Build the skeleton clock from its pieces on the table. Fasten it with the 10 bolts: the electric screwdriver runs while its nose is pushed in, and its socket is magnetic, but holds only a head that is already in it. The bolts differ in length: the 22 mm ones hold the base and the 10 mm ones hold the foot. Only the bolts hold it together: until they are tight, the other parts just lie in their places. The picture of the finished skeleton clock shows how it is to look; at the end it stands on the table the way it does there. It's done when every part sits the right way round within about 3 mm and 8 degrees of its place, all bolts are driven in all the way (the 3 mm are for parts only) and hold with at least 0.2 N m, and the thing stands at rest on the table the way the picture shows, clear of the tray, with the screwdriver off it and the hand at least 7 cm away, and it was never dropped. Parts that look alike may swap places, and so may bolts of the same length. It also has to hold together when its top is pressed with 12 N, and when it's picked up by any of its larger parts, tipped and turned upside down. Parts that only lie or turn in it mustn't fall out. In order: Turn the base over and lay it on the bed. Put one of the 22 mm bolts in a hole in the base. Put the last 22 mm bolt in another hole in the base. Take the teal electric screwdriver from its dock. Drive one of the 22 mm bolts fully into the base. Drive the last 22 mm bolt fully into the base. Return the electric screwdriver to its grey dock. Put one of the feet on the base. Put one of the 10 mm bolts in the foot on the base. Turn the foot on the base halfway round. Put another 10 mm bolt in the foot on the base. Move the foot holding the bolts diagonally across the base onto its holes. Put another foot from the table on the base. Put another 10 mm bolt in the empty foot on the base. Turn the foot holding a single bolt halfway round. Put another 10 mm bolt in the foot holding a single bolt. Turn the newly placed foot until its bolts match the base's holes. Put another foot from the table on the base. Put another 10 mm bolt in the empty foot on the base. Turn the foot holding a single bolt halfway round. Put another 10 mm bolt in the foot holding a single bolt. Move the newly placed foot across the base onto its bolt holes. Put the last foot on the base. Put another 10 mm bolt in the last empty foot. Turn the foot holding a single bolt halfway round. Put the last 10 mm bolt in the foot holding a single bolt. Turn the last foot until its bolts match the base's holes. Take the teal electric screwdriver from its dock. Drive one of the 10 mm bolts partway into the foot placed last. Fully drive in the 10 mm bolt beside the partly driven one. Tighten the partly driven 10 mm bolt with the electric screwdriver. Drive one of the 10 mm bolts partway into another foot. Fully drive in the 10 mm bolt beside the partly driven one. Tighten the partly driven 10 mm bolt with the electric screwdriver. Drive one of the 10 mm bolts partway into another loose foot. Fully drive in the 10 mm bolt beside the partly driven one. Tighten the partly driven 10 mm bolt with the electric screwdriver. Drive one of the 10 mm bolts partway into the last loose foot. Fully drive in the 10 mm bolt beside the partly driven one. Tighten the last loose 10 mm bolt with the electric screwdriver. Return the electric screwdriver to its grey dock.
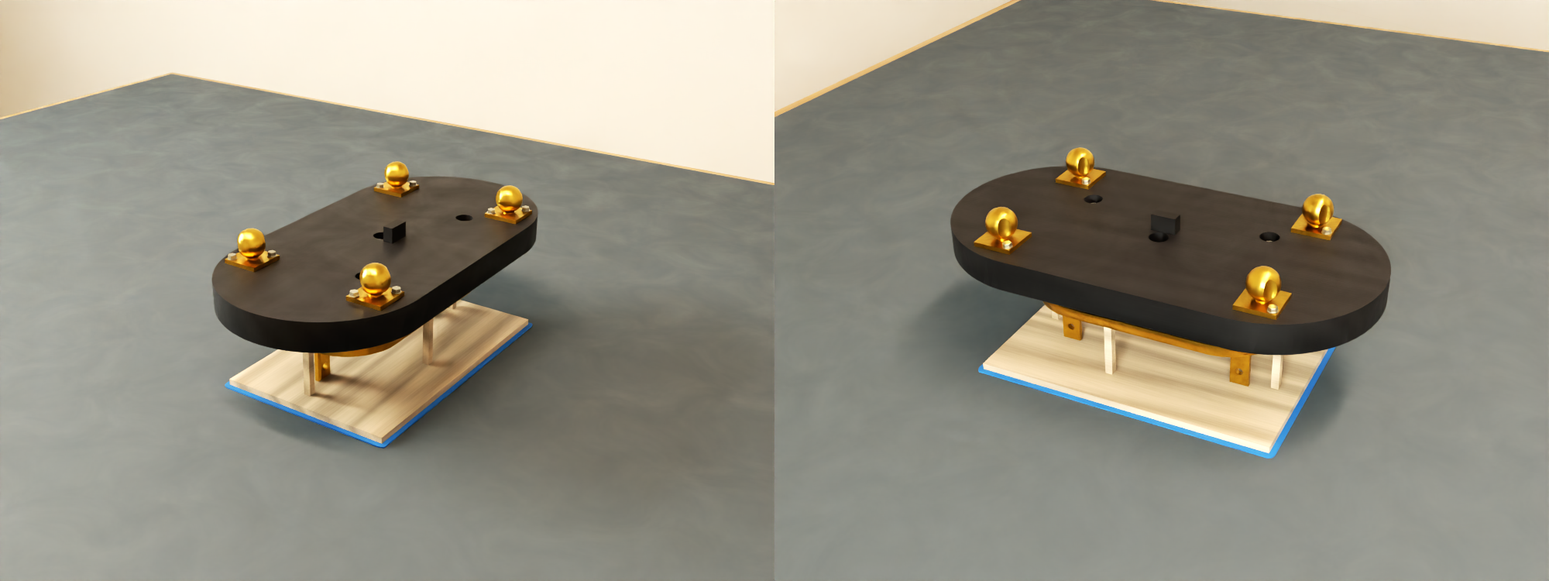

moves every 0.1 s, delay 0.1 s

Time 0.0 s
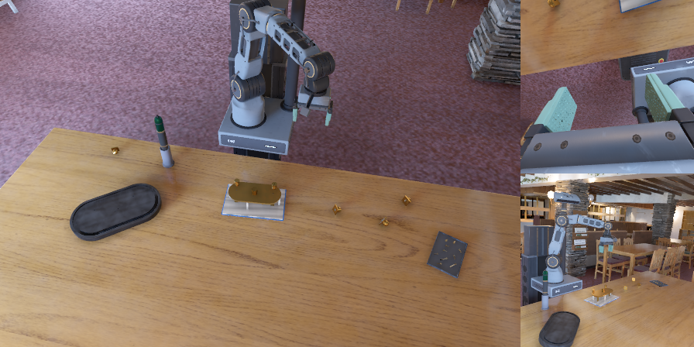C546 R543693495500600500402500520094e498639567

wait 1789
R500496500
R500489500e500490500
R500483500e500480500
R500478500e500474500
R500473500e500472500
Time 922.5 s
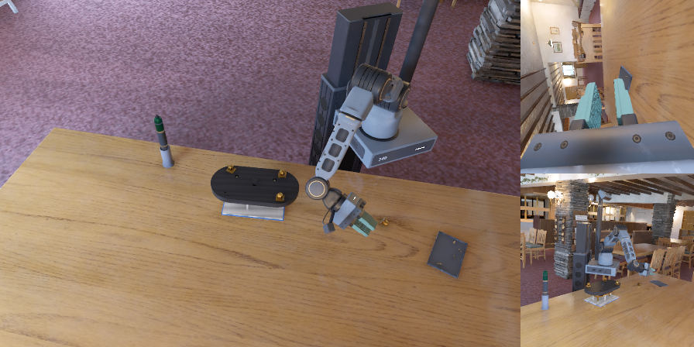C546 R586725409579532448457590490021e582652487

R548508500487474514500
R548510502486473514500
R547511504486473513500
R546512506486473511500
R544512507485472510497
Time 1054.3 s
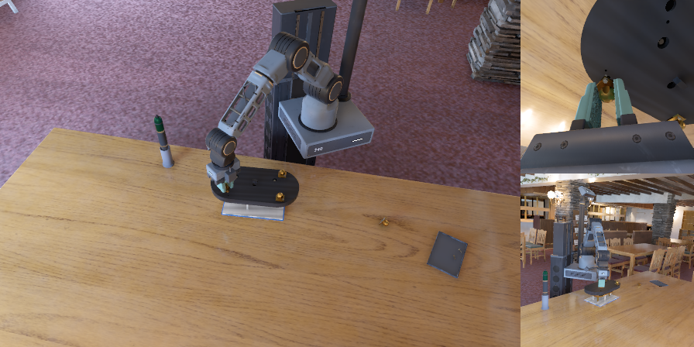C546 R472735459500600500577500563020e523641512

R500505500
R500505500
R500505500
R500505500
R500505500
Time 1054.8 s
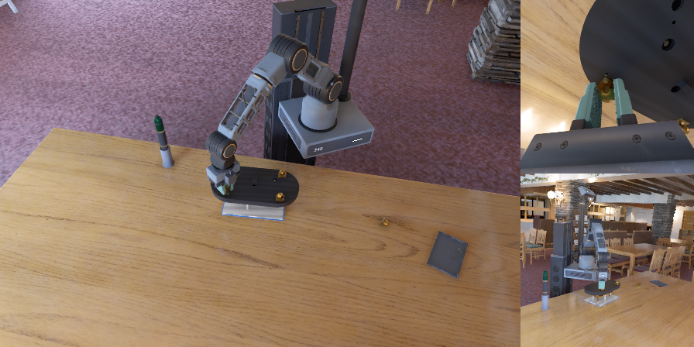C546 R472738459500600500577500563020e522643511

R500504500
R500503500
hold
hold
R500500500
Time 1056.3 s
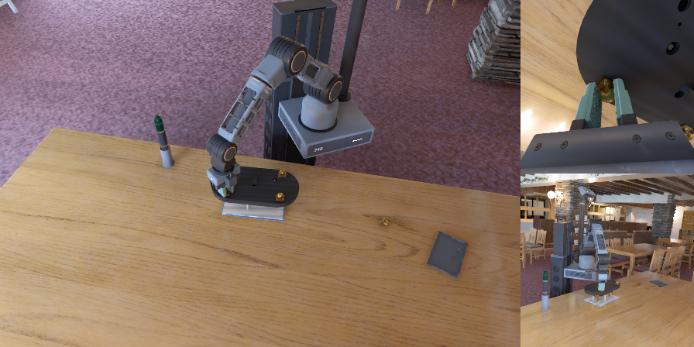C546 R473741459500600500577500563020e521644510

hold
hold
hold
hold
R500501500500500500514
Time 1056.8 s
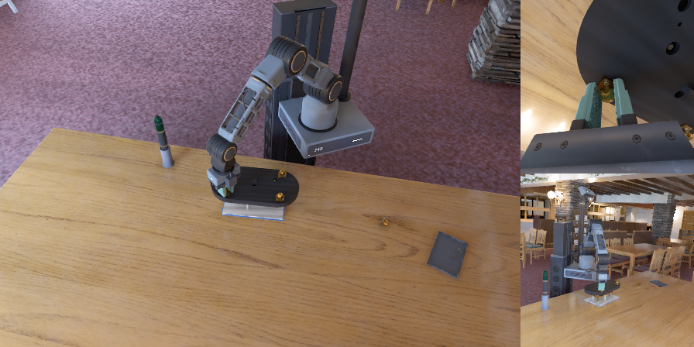C546 R473741459500600500577500563020e521644510

R500501500500500500512
hold
hold
hold
hold
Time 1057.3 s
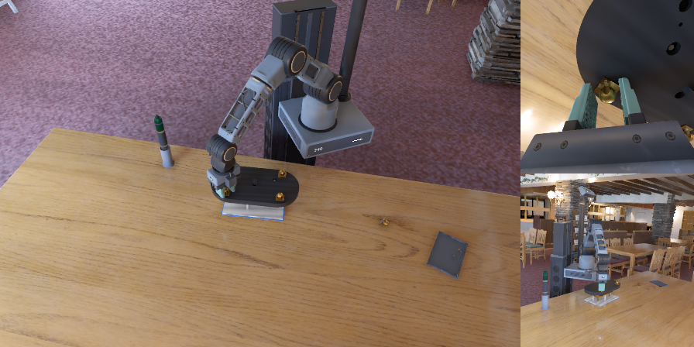C546 R473741459500600500577500563032e521644510

hold
R500495500
R500489500
R500487500
R500487500
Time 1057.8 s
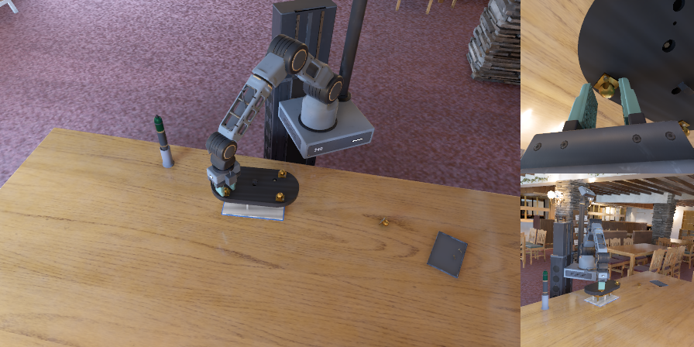C546 R473738459500600500577500563032e522643511

R500491500
hold
hold
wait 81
R500499499
R503497497
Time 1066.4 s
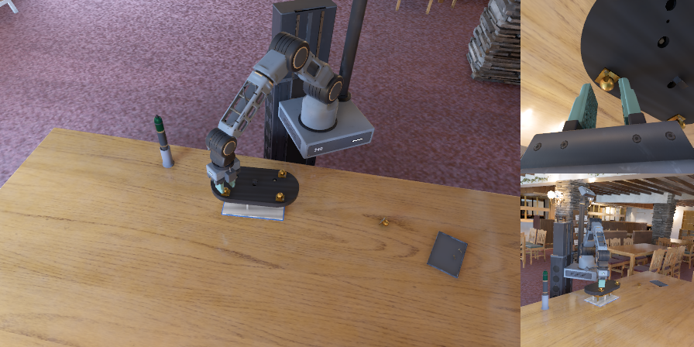C546 R473735459500600500577500563032e523641512

R508495493501500500500
R516493487501499500500
R525492480501499499500
R534496475502499499500
R540503471502498500500
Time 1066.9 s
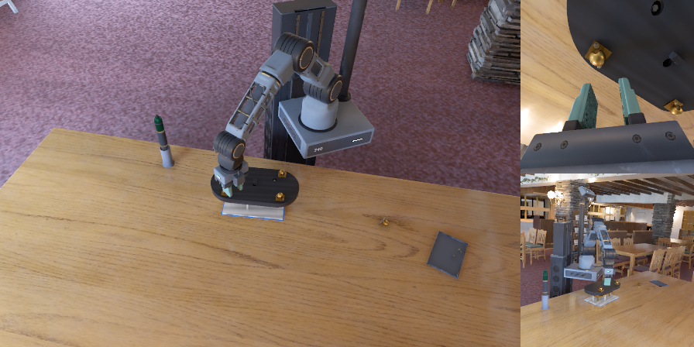C546 R481732452501600502577498564032e526641510

R543508471502498500500
R546508473502498500504
R548508476502498500500
R549508477502499500500
R550507479502499500500
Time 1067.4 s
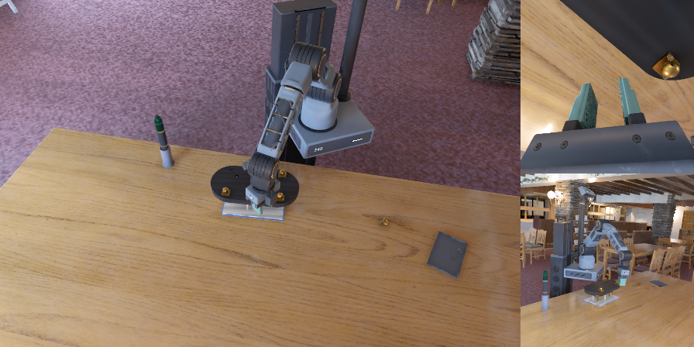C546 R506736437500600506574496567032e536643501

R551506483502498500504
R552505486502498501500
R552504488502498501497
R552504490502498501500
R552505493502499501500
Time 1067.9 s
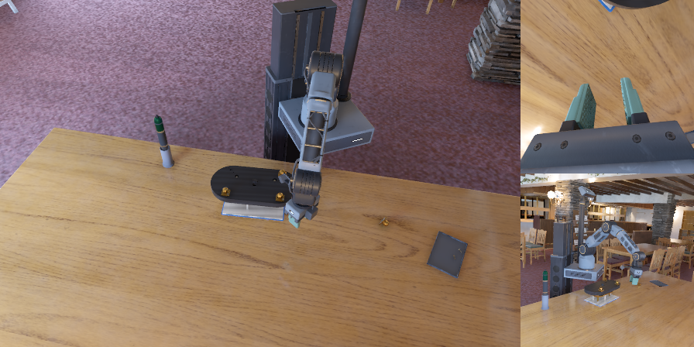C546 R535739428498599511572494569037e548645494

R552506496502499501500
R553506498502498502500
R553507500502498502500
R552509502501498502503
R551510504501498502500
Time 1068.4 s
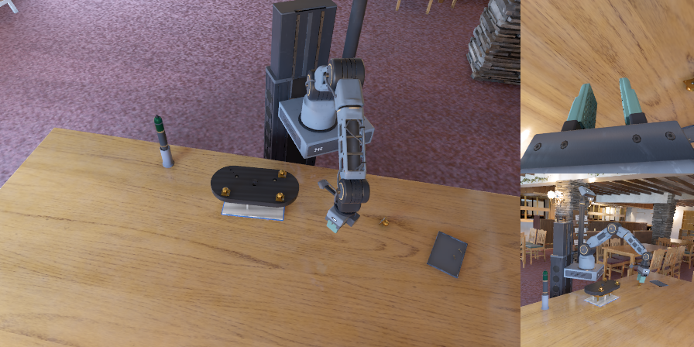C546 R565743426494599515570494571034e563648491

R551510507501498502500
R552511510501498502500
R552511513501498503496
R550510515500498503500
R549510517500498502500
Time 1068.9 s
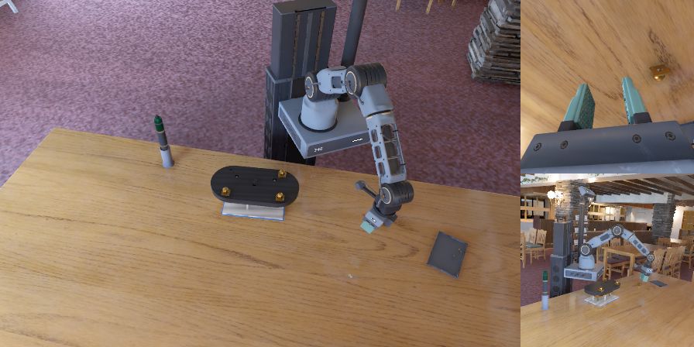C546 R594749431487598516568497573040e578651490

R547510519500498502506
R543510520500499503500
R529514516500499502500
R513518510
R503517505
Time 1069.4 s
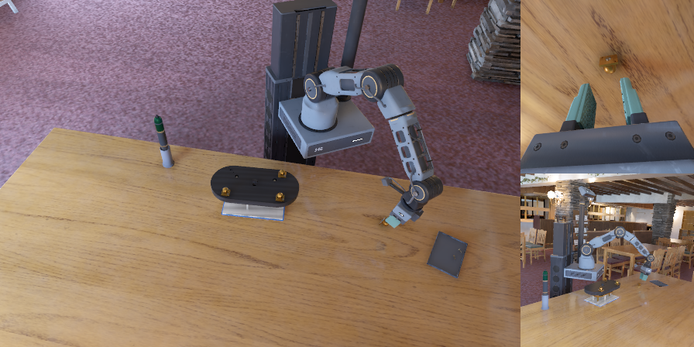C546 R615755440482597515566500575036e591655493

R499511502
R499505500
R499502500
hold
hold
hold
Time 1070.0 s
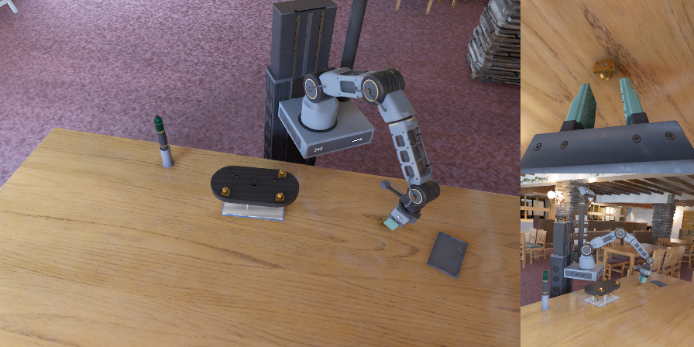C546 R615760441483597515566500575036e593658492

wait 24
R500501500
R499503501
R498506501
R497510501
R498512502
R498511502
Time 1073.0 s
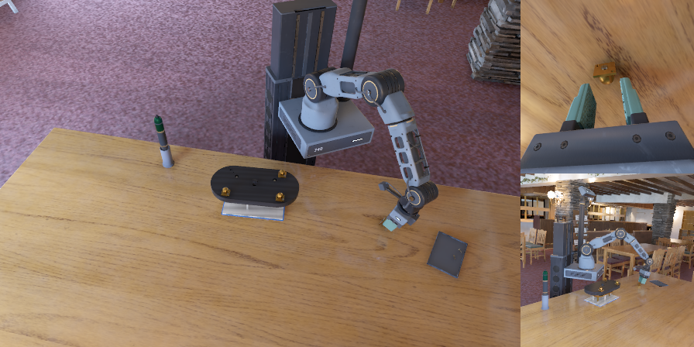C546 R614762442483597515566500575036e593659491

R499508501
hold
R500501500
hold
hold
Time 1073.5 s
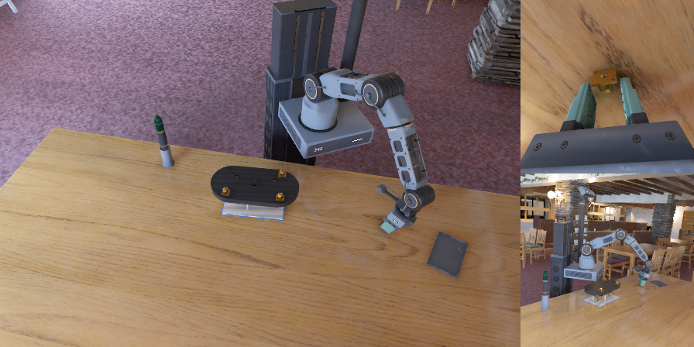C546 R613766442483597515566500575036e593660490

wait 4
R500501500
R500503501500501500500
R499504501
R499504501
R499504501
R500500500
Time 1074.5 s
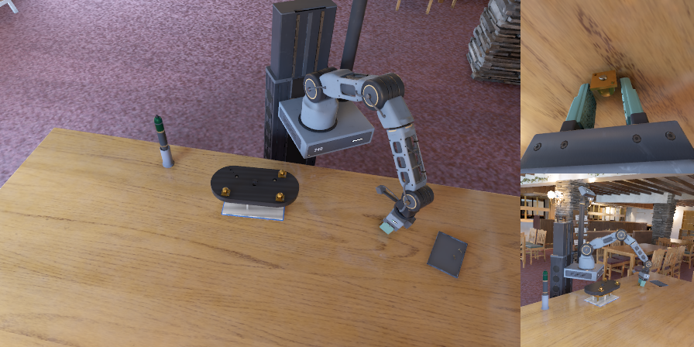C546 R613767442483597515566500575036e593661490

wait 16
R500500500500500500496
hold
hold
hold
hold
hold
hold
R500500500500500500496
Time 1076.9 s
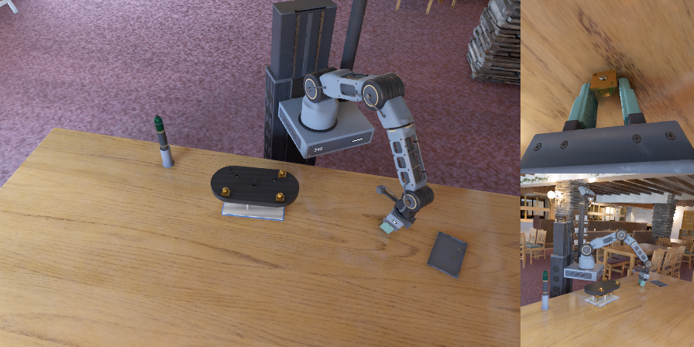C546 R613767442483597515566500575032e593661490

hold
R500500500500500500496
hold
R500500500500500500496
hold
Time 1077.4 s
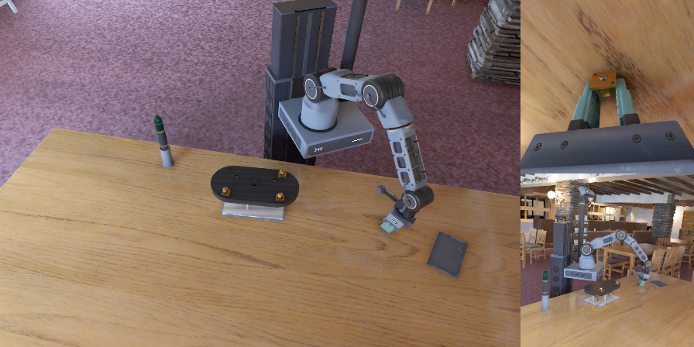C546 R613767442483597515566500575021e593661490

R500500500500500500496
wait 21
R500498500
R500495500
R499489500
R496482500501500500500
R486480499504501499500
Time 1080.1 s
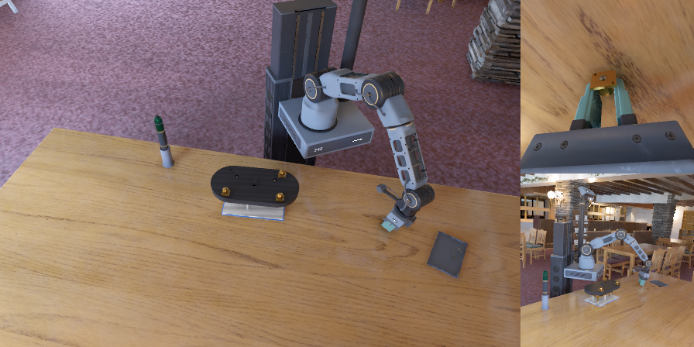C546 R613765442483597515566500575020e593659491

R472482497508502497500
R459484497511503494500
R454484499513503492500
R453483501513503490500
R454481502512503488500
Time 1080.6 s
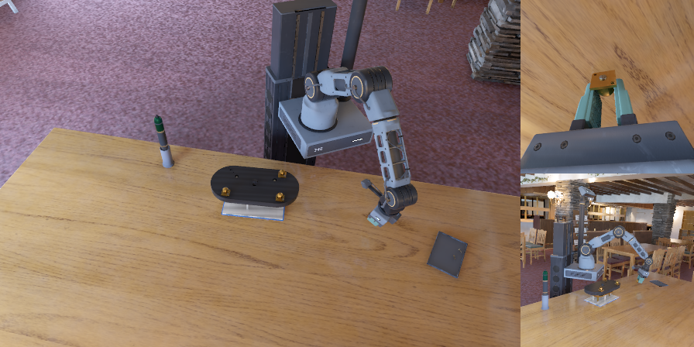C546 R596755442492595531568482571020e581654489

R454480504511503486500
R455479506509503484500
R455477507507503482500
R456476507505504480500
R457475508503504478500
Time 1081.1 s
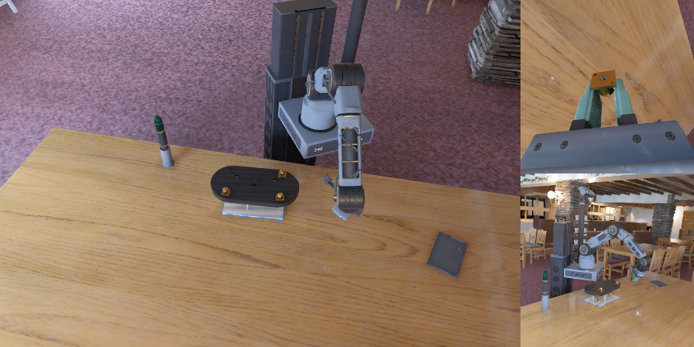C546 R571744445521586547562451561020e561650489

R457476509500504478500
R457478510497505477500
R457481510494505476500
R456481511491506476500
R457480511488507478500
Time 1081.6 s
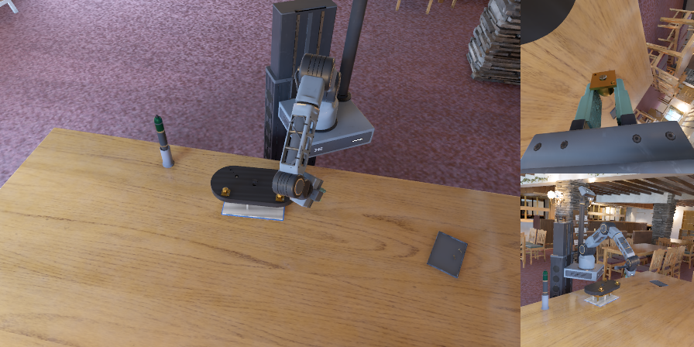C546 R547731450560569541540430559020e540647495

R457482513485508479500
R456488514483509480500
R454493515481511481500
R455497516480512483500
R456500517479513485500
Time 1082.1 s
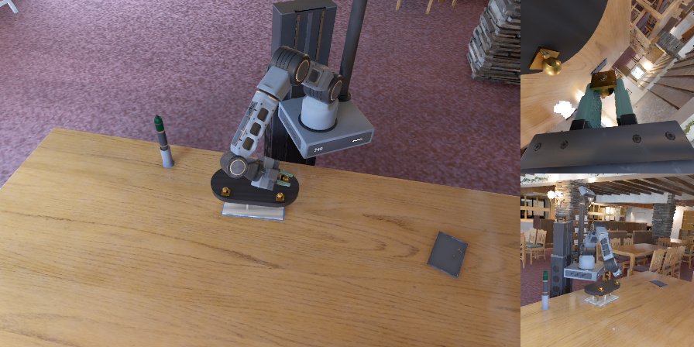C546 R522723457588546510524438575020e521648505

R456504519478515488500
R456505522478516490500
R456505525477516491500
R458505526477517494500
R459504527478517496500
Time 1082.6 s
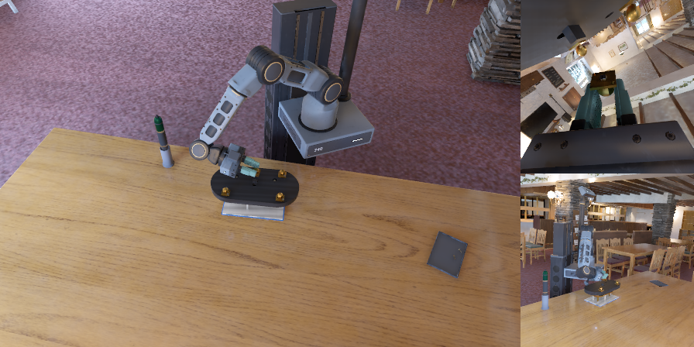C546 R497724469593520468537468587020e504656517

R462504529478517498500
R467506527480516499500
R476510521486512500500
R486516512493506500500
R495516504497502500500
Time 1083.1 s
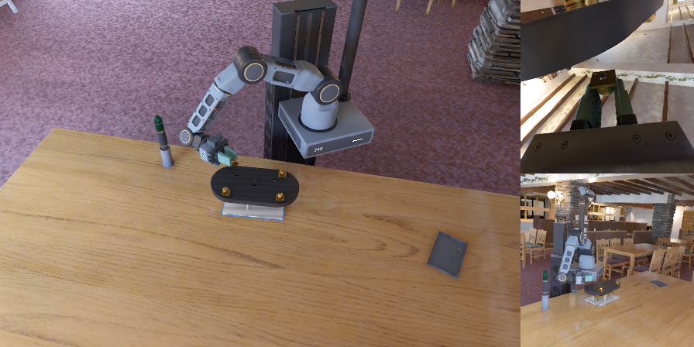C546 R478728484579499438562499579020e492664531

R499512501
R500507500
R501503500
hold
hold
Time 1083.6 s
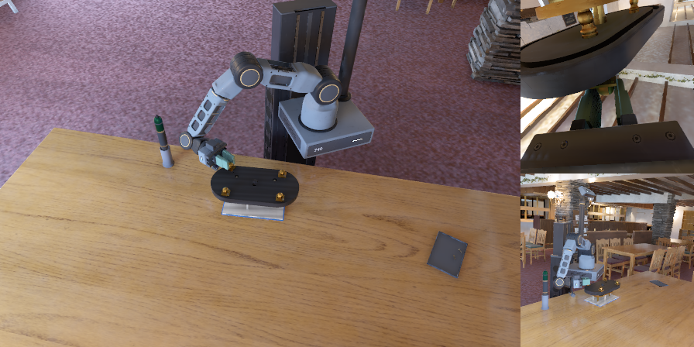C546 R477734485577498437563501578020e490669532

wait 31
R500500500
R500502500
R500505500
R500506500
R500506500
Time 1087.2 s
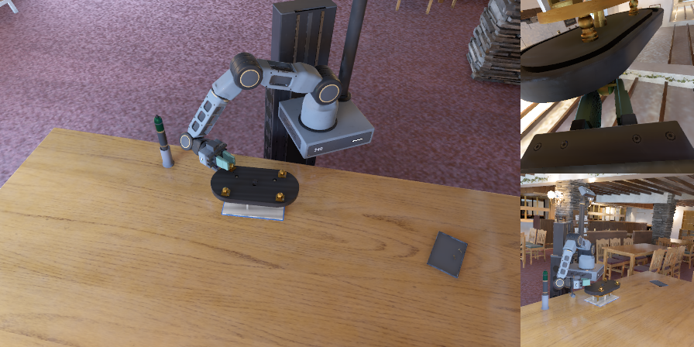C546 R477735485578498437563501578020e490670532

R500504500
R500502499
hold
R500500500
hold
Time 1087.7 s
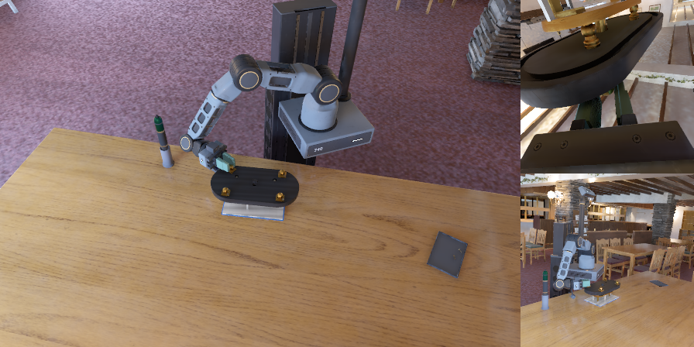C546 R477736485578498437563500578020e489672531

R500500500
R500501500
hold
R500501500
R500502500
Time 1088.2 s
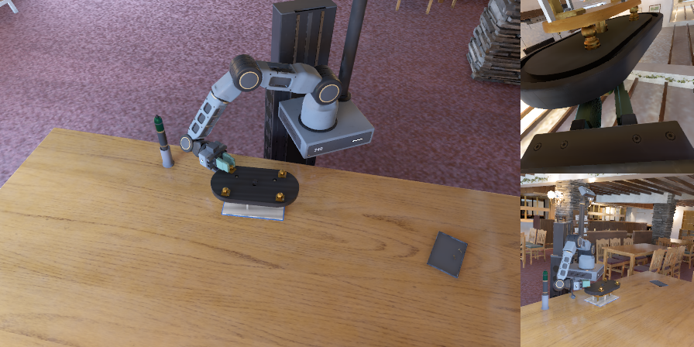C546 R477737485578498437563501578020e489672531

R500503500
R500500500
hold
hold
hold
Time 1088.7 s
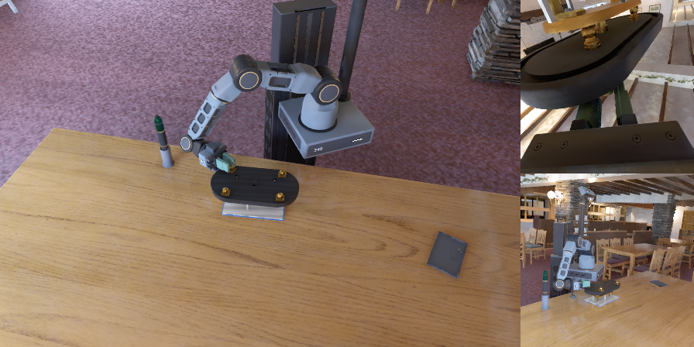C546 R477737485578498437563501578020e489672531

hold
hold
hold
hold
hold
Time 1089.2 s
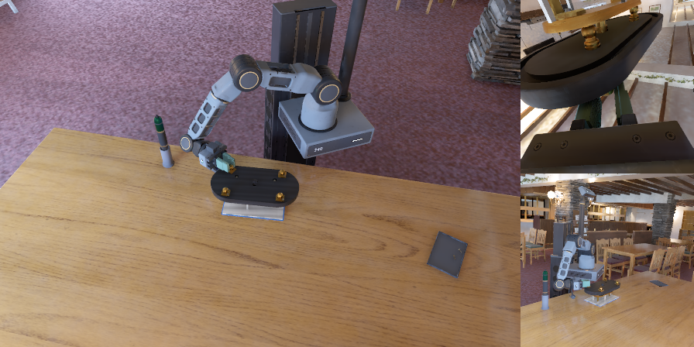C546 R477737485578498437563501578020e489672531

R500500499500500500515
R500500499500500500512
hold
hold
hold
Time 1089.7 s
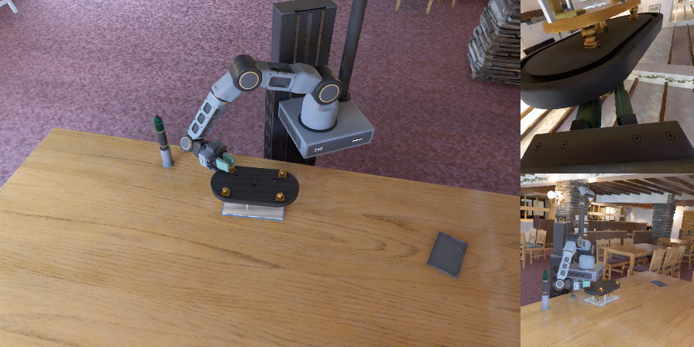C546 R477737485578498437563500578025e489672531

hold
R499499501
R496498504
R492496508
R490496509
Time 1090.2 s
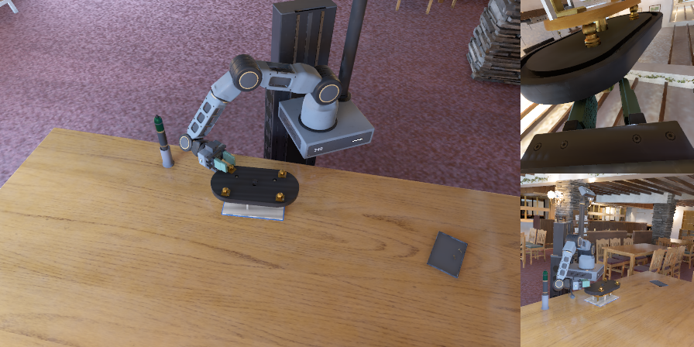C546 R475736486578498437563501578032e489672532

R492497507
R496498503
hold
hold
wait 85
R502496498500499501500
